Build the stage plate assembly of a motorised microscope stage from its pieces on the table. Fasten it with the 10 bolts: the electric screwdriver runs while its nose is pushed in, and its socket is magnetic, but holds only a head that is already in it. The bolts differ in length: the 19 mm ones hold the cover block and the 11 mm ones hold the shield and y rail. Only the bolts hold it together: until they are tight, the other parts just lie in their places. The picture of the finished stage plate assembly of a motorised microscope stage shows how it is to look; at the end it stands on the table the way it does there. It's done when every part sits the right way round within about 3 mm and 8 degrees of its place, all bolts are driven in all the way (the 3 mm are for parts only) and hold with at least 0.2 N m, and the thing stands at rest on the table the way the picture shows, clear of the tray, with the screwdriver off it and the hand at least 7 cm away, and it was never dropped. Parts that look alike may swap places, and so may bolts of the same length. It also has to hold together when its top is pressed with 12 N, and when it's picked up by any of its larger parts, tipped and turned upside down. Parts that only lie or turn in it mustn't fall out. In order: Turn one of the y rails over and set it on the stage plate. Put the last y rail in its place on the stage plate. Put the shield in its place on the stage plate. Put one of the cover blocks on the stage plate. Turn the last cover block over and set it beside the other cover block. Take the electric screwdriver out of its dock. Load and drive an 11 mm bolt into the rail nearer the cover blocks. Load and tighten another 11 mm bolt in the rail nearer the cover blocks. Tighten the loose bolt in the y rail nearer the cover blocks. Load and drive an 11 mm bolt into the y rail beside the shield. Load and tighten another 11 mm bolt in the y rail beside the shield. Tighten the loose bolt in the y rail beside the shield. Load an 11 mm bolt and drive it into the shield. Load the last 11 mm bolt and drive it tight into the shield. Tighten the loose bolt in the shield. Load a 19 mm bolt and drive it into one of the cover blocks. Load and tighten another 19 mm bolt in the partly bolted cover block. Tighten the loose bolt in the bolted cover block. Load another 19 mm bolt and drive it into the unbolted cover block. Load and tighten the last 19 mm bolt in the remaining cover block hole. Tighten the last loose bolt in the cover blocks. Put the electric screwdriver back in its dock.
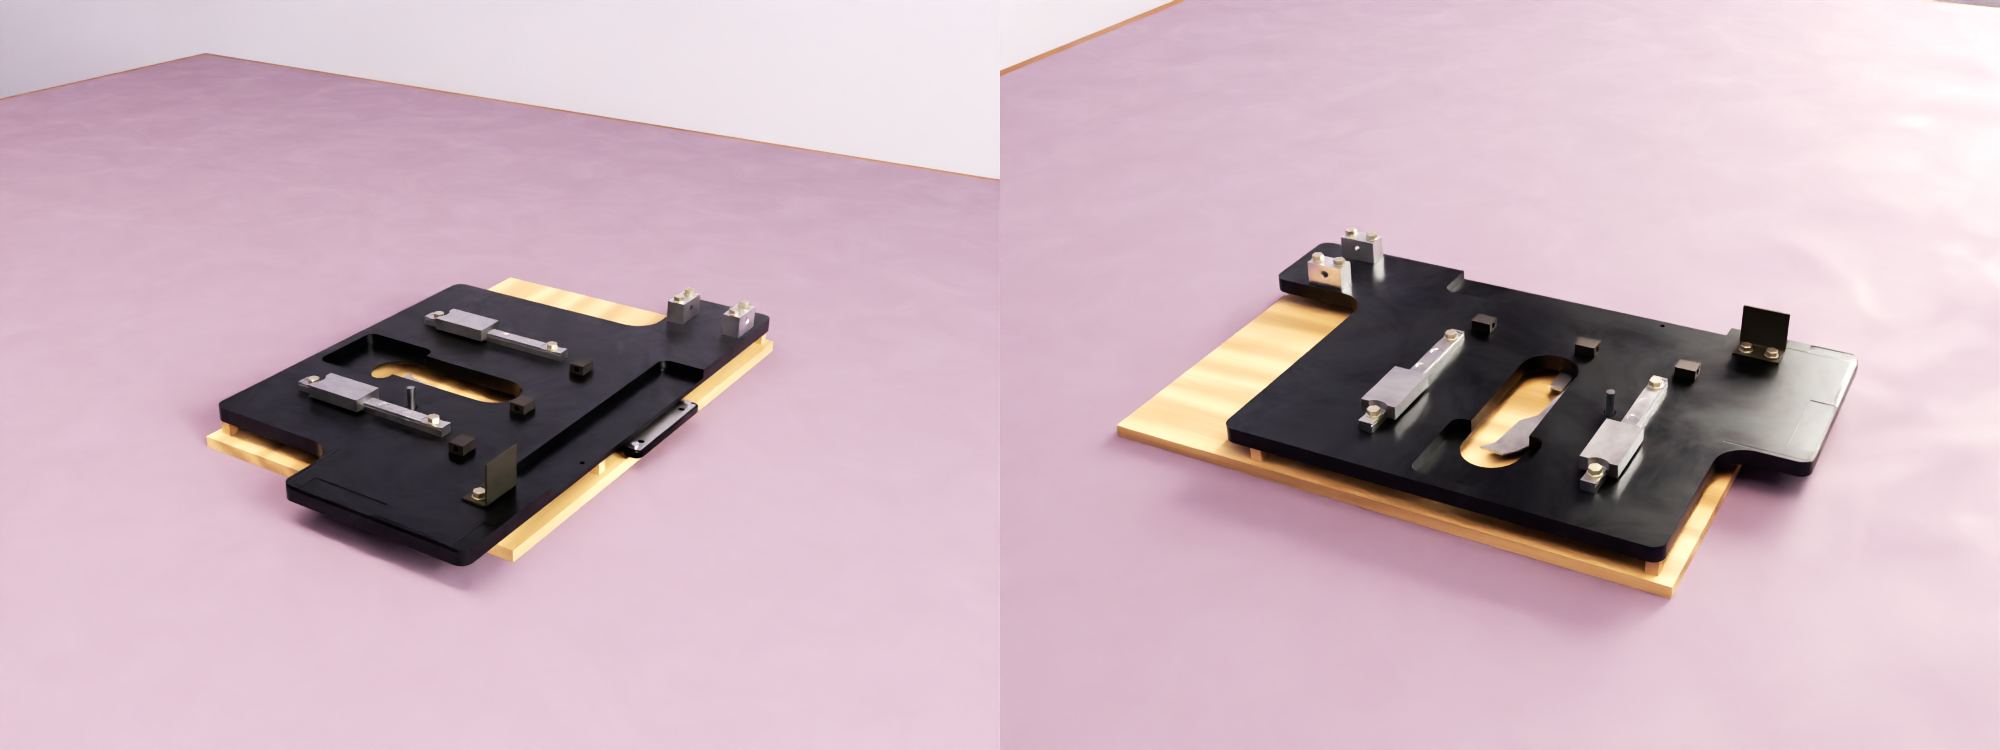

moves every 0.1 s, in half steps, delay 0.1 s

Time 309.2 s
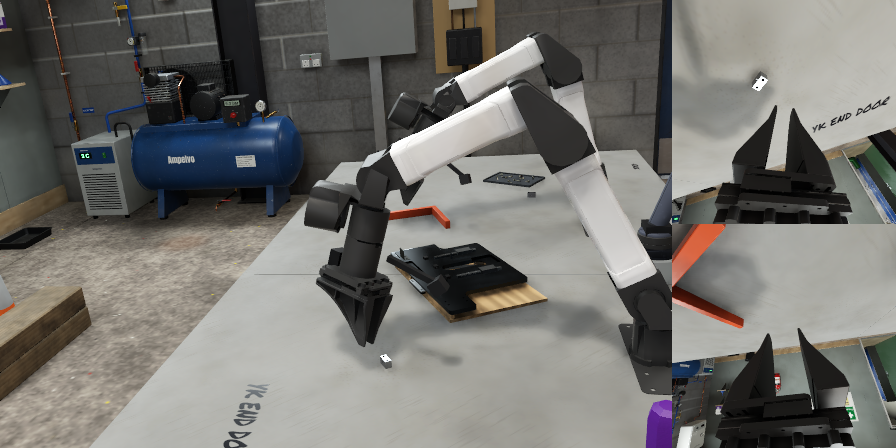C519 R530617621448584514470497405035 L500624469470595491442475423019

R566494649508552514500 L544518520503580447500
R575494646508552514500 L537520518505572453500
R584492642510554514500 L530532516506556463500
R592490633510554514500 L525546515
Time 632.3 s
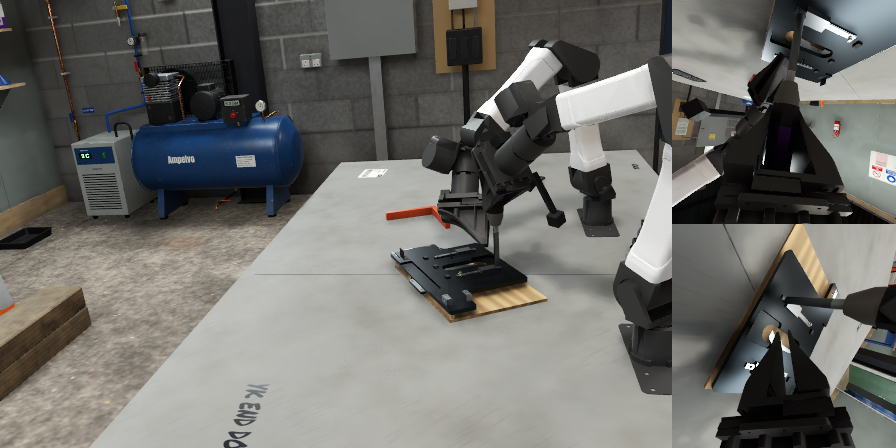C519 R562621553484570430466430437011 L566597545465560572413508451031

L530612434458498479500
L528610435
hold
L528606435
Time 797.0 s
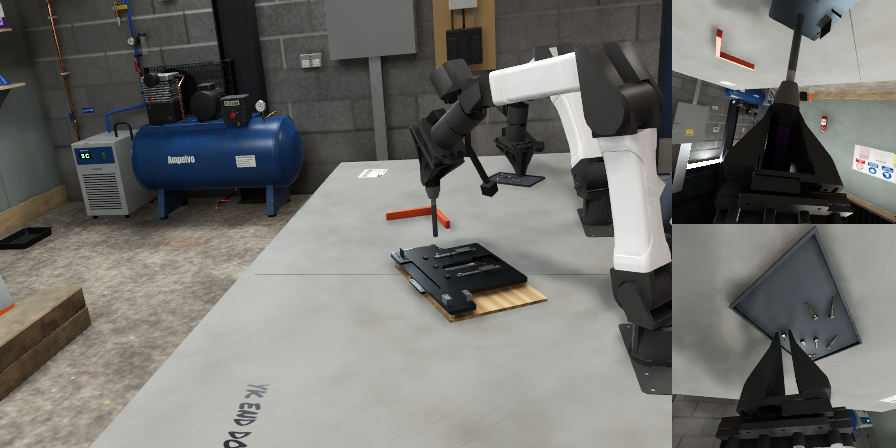C519 R620633713493599514405498468013 L539587566456558569419508442030

hold
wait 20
R498526494496496499496
hold
R498526494496496499497
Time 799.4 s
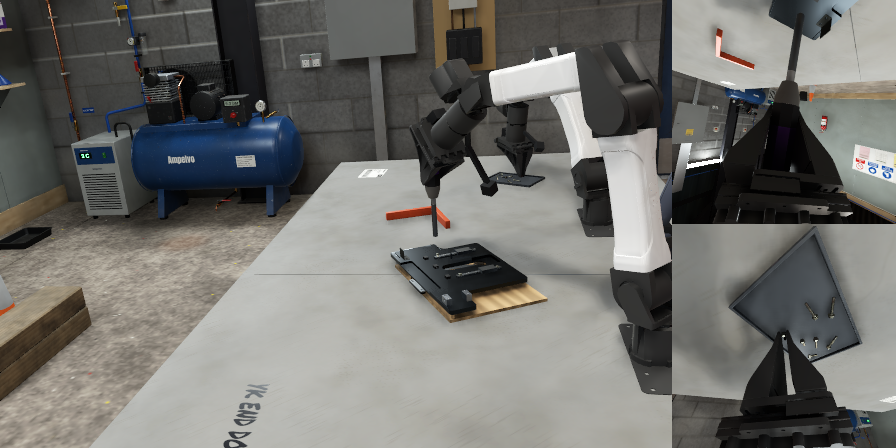C519 R620634713493599514405498468008 L539587566456558569419508442030

hold
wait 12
R499508490496492501500
R498480480501486502500
R501468477503476503500
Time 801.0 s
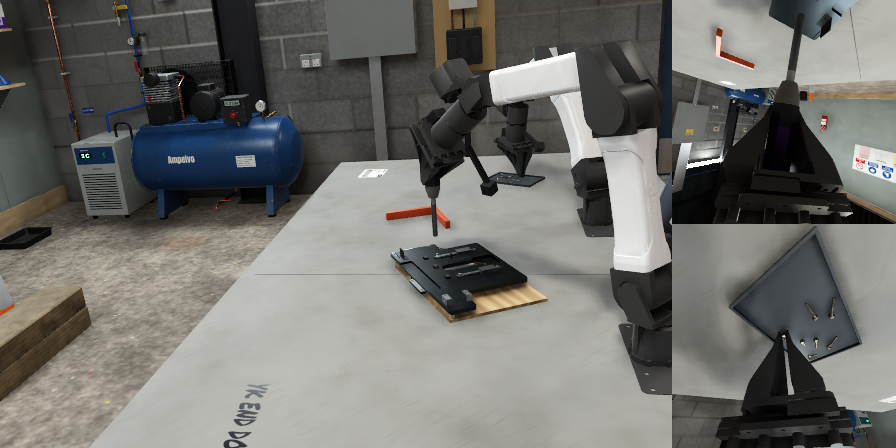C519 R620634713493599514406498467006 L539586566456557569419508442030

R507466475506470505500
R510482476503468503500
R509506481499474504500
R506524484497482503500
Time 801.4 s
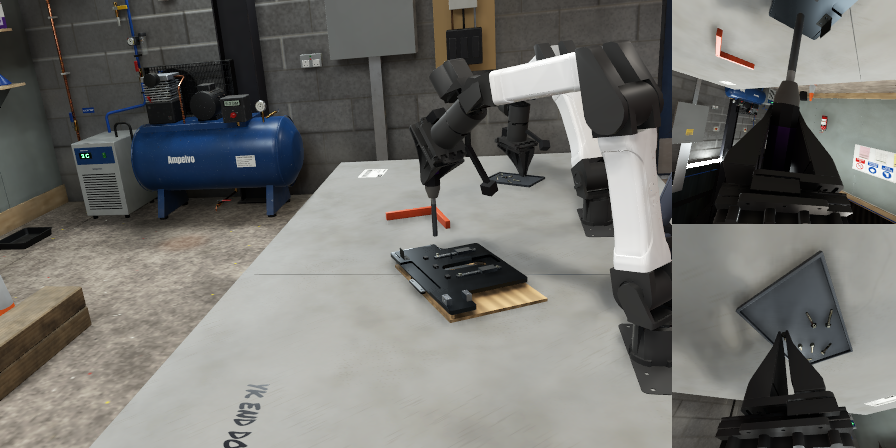C519 R621632710491599513409497458006 L539586566456557569419508442030

R503528489497488503500
R503522495
R503522497500496500500
hold
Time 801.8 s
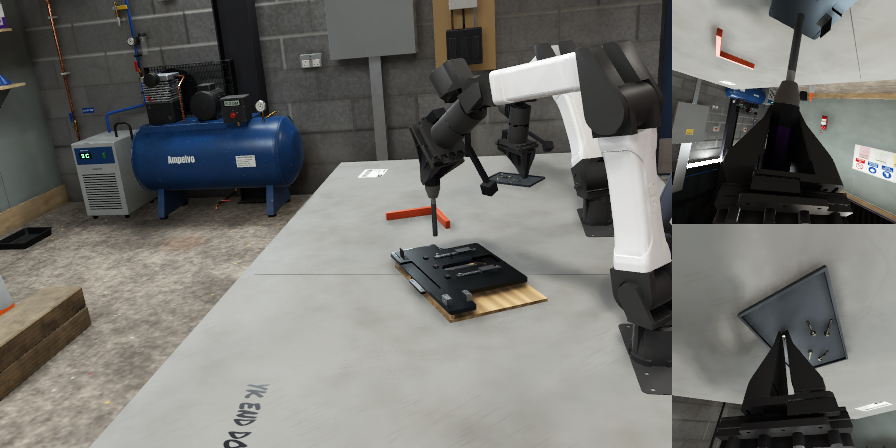C519 R622634709490599511412497453006 L539586566456557569419508442030

R503522497
hold
hold
hold
hold
hold
hold
hold
hold
hold
hold
R503522497
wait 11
R503522497498498501500
R503522495496498499500
R501522496
R500522494494500500500
R500524494494500500503
hold
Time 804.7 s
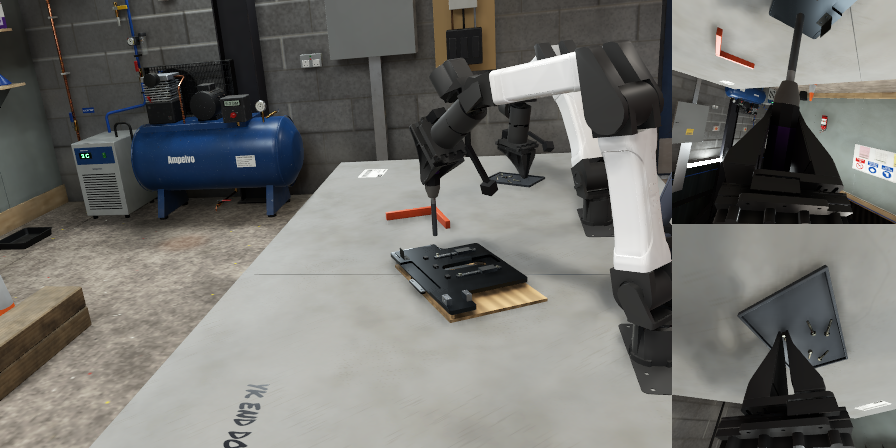C519 R622634709490599512412497453006 L539586566456557569419508442030

hold
hold
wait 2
R500524494494500500505
hold
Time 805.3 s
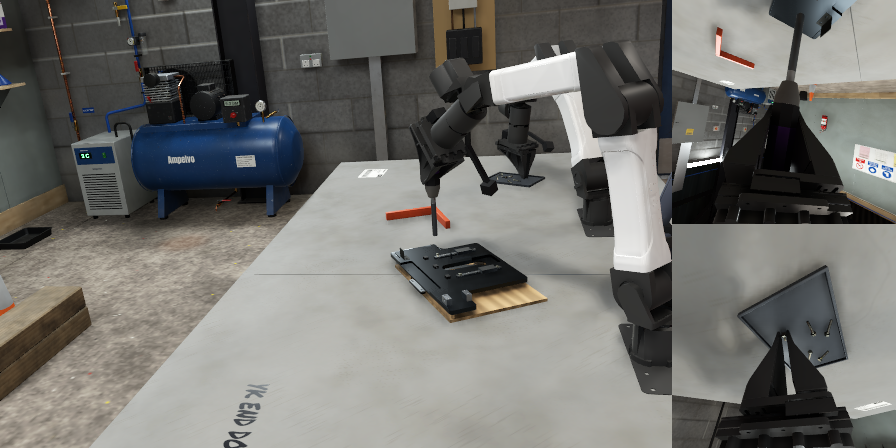C519 R622634709490599511412497453013 L539586566456557569419508442030

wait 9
R503520495
R504488501499500498500
R504450505505502496497
R502456508498502492500
R498476507483502486500
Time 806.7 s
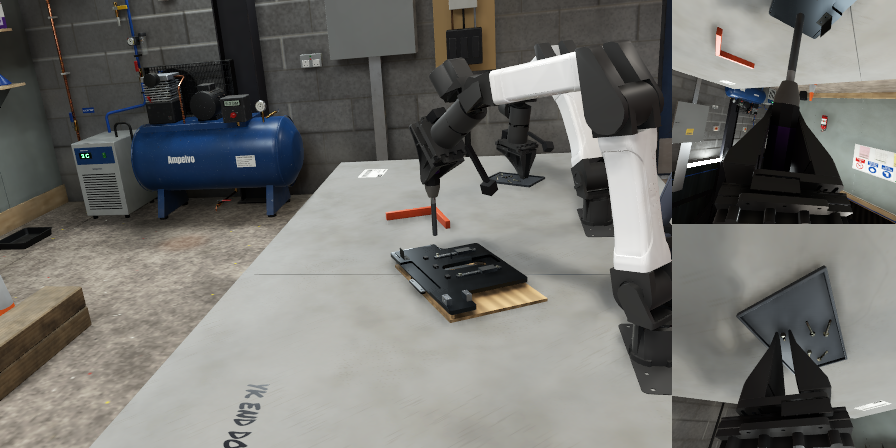C519 R621634709490599511412497453010 L539586566456557569419508442030

R497492509478502484500
R496518501471502481500
R496538480467502481500
R499532469468502483500
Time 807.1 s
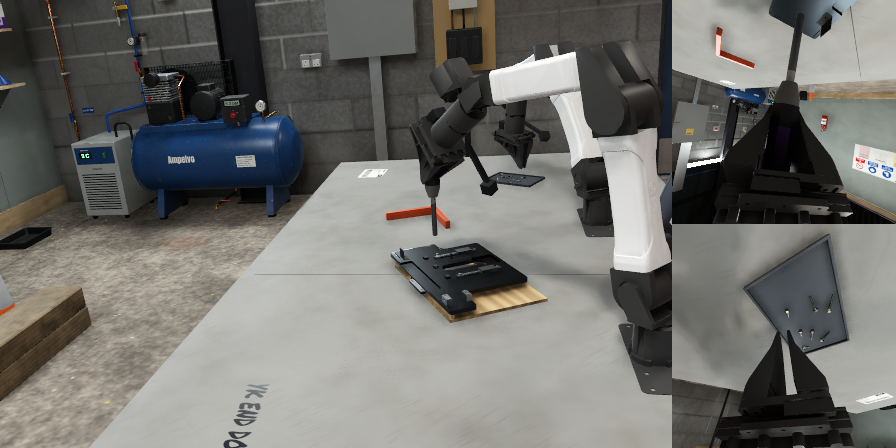C519 R621628714493599511411499454010 L539586566456557569419508442030

hold
hold
hold
hold
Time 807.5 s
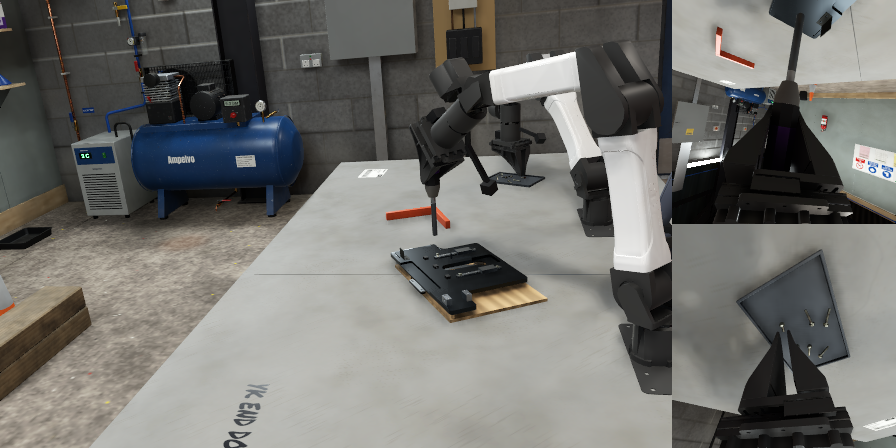C519 R620632711499600499411498454010 L539586566456557569419508442030

hold
hold
hold
hold
hold
R500508500
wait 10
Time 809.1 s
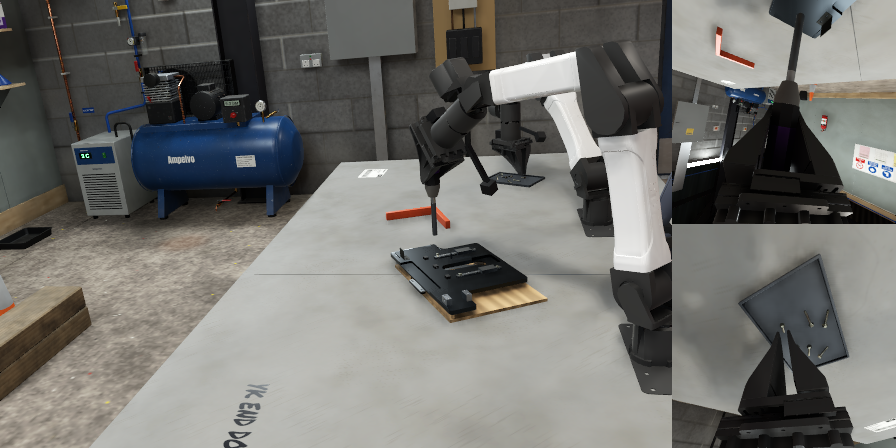C519 R620631710499600498411499454010 L539586566456557569419508442030

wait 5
R504518499497502497500
R508530498497504497500
R508536498
R508538498495506497500
R506538498
R504536501
hold
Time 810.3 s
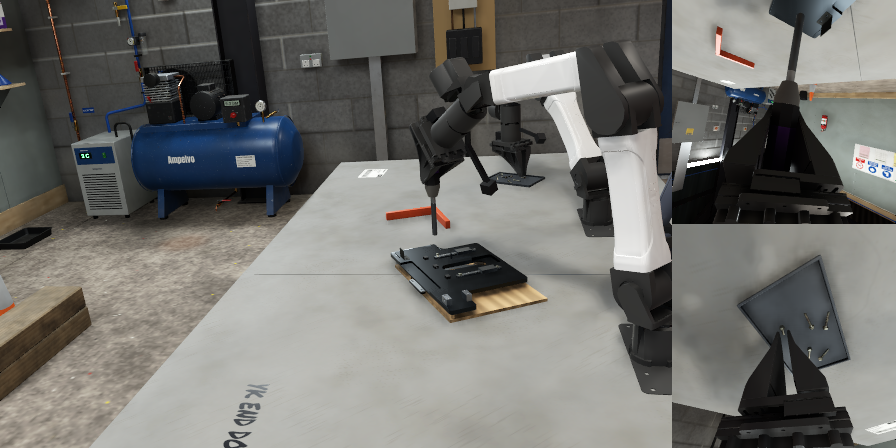C519 R621632710499600498411499455010 L539586566456557569419508442030

hold
hold
hold
hold
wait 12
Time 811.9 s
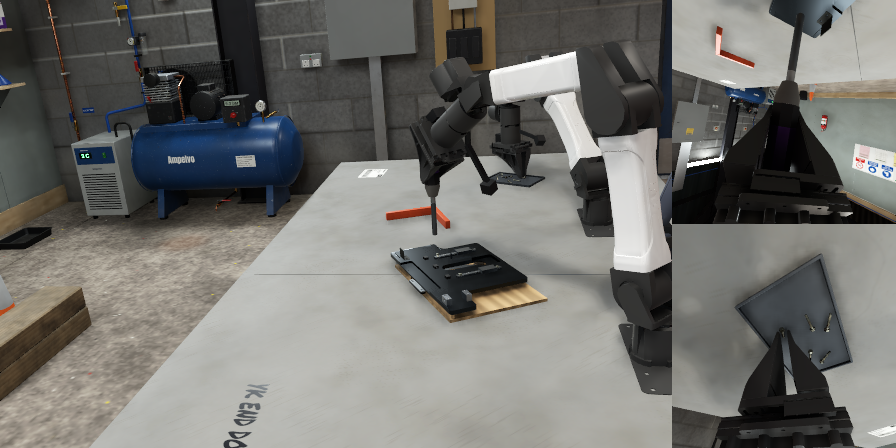C519 R621634710499600497411498455010 L539586566456557569419508442030

hold
hold
R502522501499504498500
R497502511506504500500
R491476526516504504500
R491468526518504503500
R492466528
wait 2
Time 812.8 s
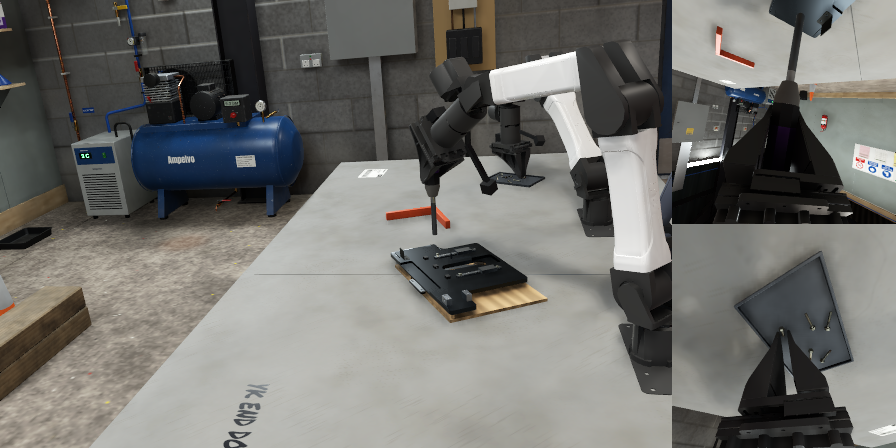C519 R620634711499600499410499456010 L539586566456557569419508442030

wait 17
R495476518511502503500
R498502507502500501500
R499522496496500499500
R498526494493500498500
R498528494493500498497
hold
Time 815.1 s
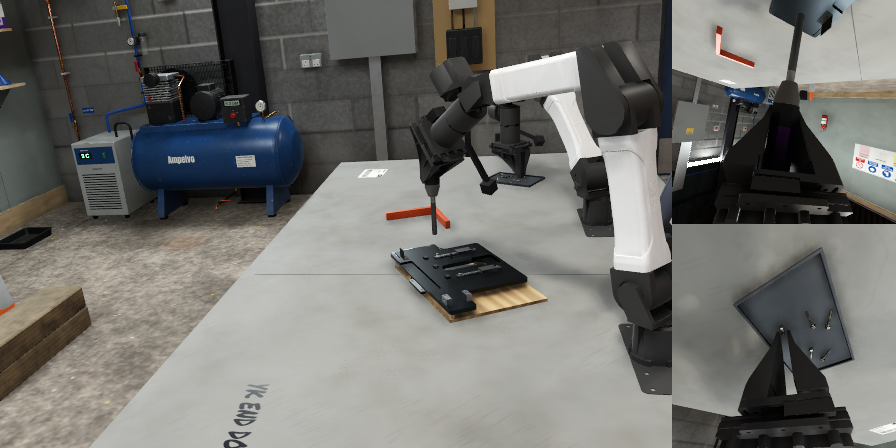C519 R620634711499600499410499456010 L539586566456557569419508442030

R501526496493500498497
hold
hold
hold
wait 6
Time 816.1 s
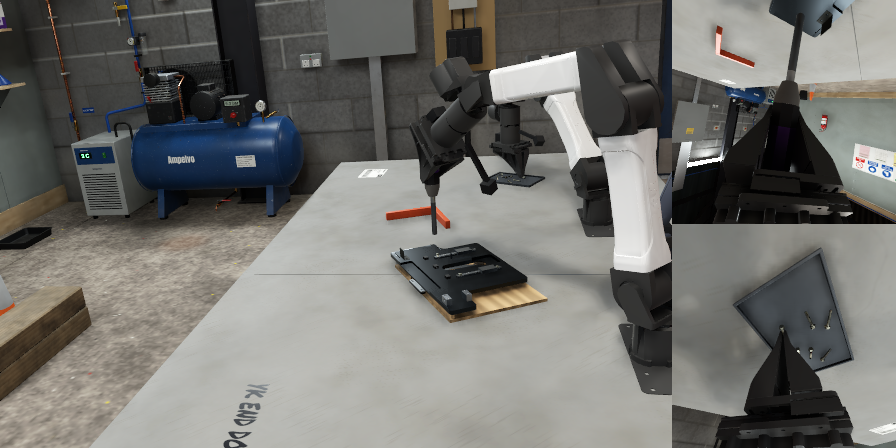C519 R620634711499600499410499456002 L539586566456557569419508442030

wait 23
R498498501498500499500 L500426513522498510500
R497450509504500501500 L504414522533494511500
R482414503507502504500 L517390535545488510500
R459392489507508510500 L533358548559484507500
R430392461505516517500 L554328561575480505500
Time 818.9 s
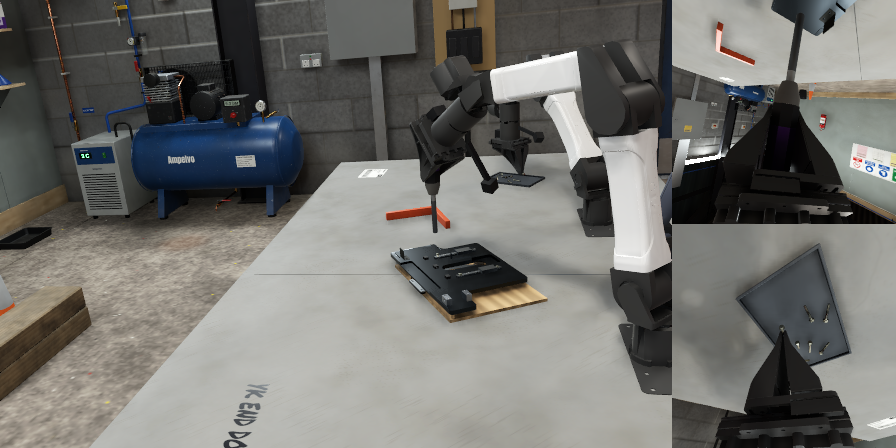C519 R619630712499600500410499456002 L540584567455555570420511441030

R399404428499524523500 L570302567585480499500
R374410406496530528500 L577288560594478495500
R365420390493534531500 L576282546597478488500
R368432381486536531500 L572284531597478483500
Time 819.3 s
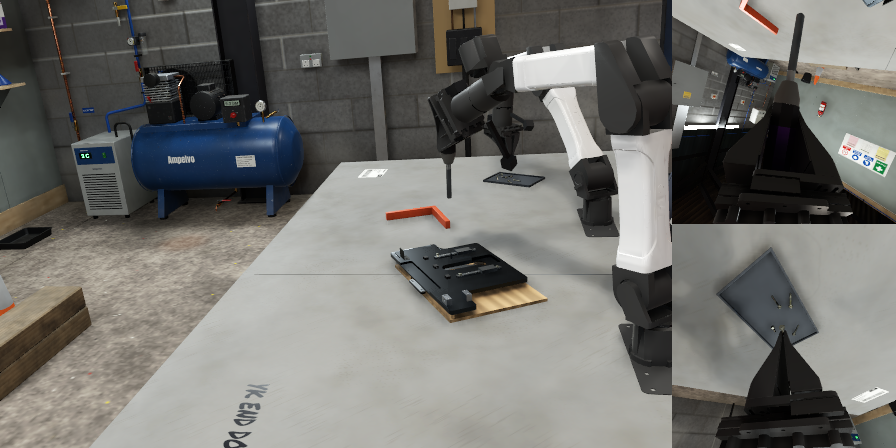C519 R608619706491600503408493462002 L550568575452538579424528441030

R376438379483540532500 L568292517594482480500
R381438381480542531500 L558324520585484478500
R381434381480542531500 L546374536571486481500
R384430378478542532500 L531420547557488483500
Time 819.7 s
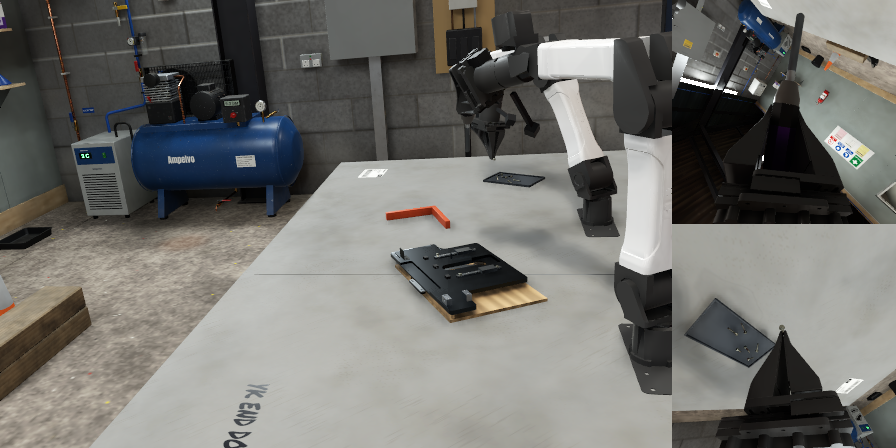C519 R592612689480598496405480476002 L561550580450518585431551449030

R388426371476540532500 L519456549
R397422366474540531500 L507476544
R409422364469540528500 L498484536
R417422364464540527500 L495482526
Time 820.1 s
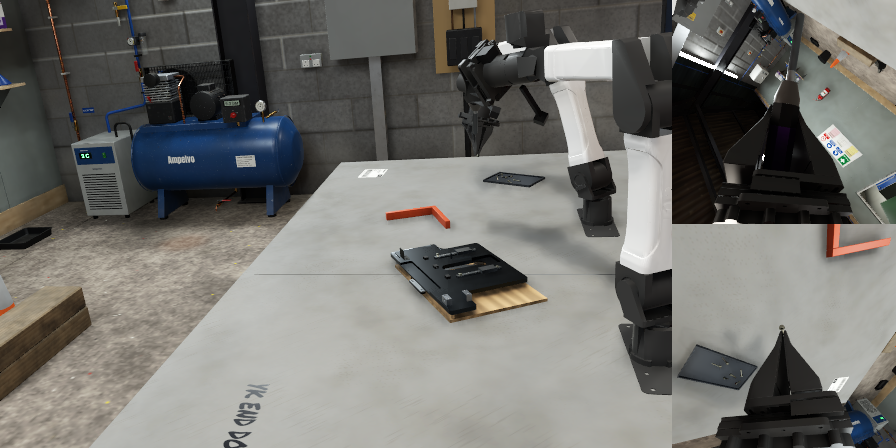C519 R579604671469595490406468492002 L565548585449511585436561454030

R426426359461538524500
R435430353456538522500
R436432344451536519500
R444434341449534517500
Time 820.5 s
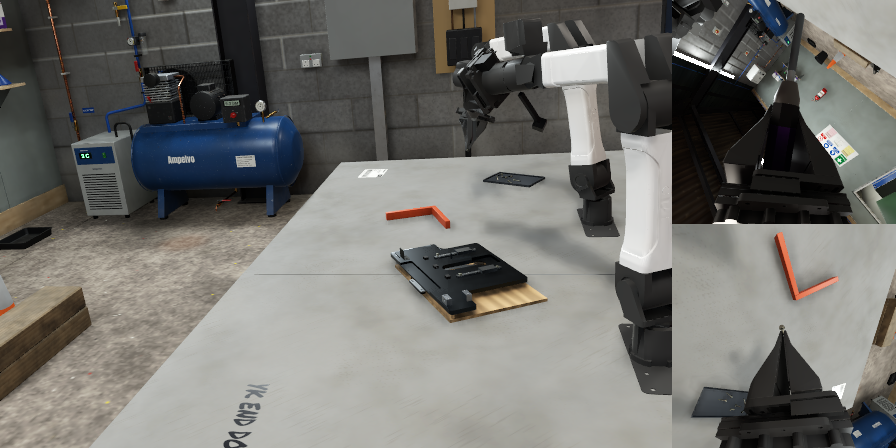C519 R570596652459589481409460510002 L565551586448512585437562453030

R456436340446534514500
R470440346443532511500
R483442355443530507500
R492448371445528504500
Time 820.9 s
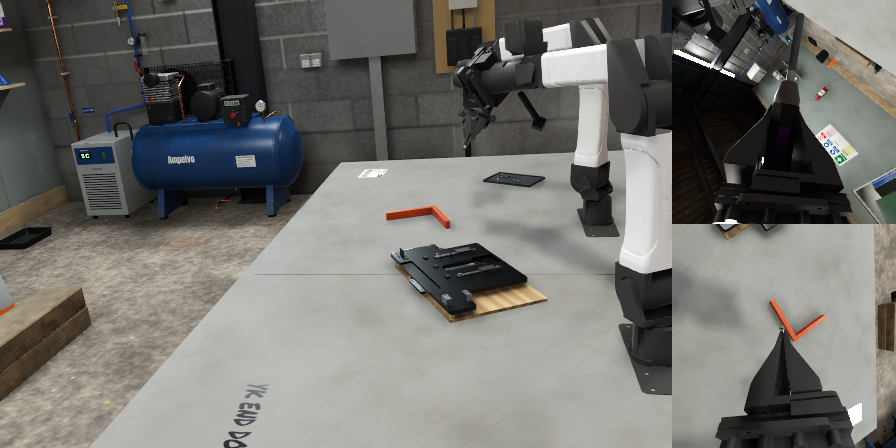C519 R565589630453582467413461529002 L565551586448511585437562453030

R499454387448524501500
R503462405452520500500
R504468424458518498500
R503474441466514500500
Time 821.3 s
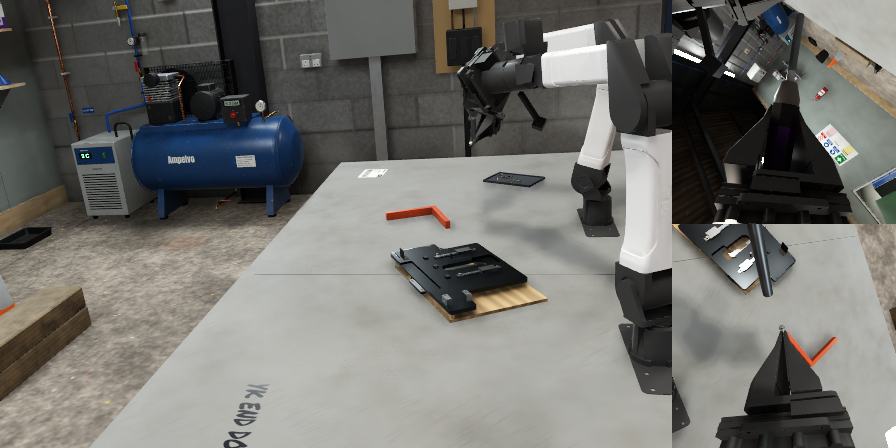C519 R566584614450574456416469544002 L565551586448511585437562453030

R501480456473510500500
R499484469
R498488480
hold
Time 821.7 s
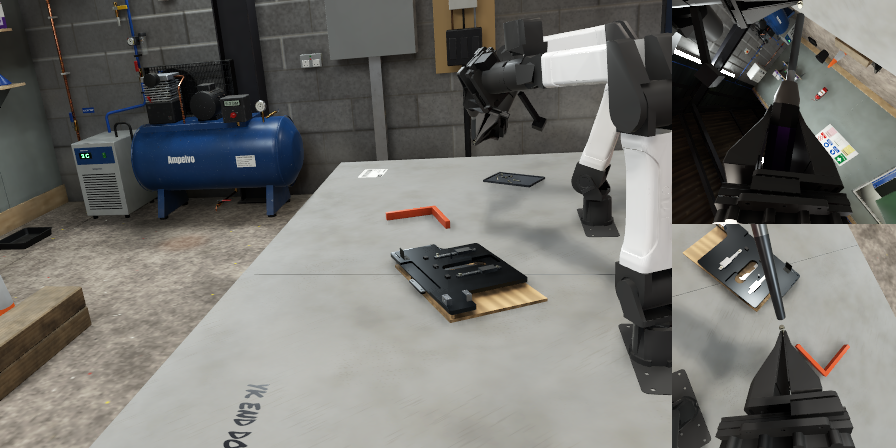C519 R567582608449570450417475550002 L565551586448511585437562453030

hold
hold
hold
hold
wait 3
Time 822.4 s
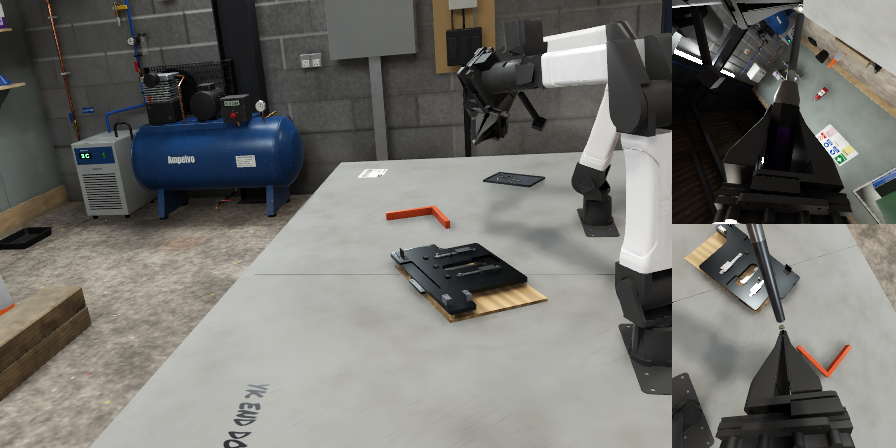C519 R567582608449569450418477552002 L565551586448511585437562453030

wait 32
R500490492 L499444504523498501500
R498488492495498506500 L502432499525500501500
R498488492495496506500 L501426498527500500500
R498486492493496506500
L501426498527500500500
R498488492
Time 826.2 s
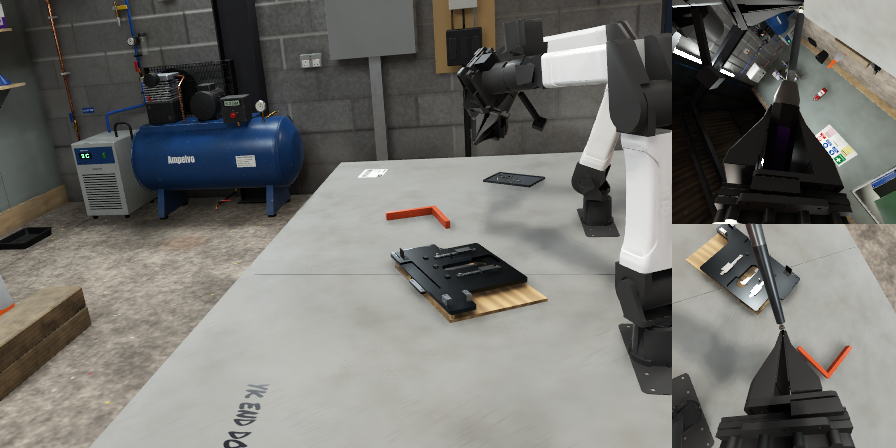C519 R567582608448569449418477552002 L565551586448511585438563453030

hold
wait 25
R498488492495496506500
R499484490493496506500 L501428496524500503500
R500480485492496509500 L501428496525500505500
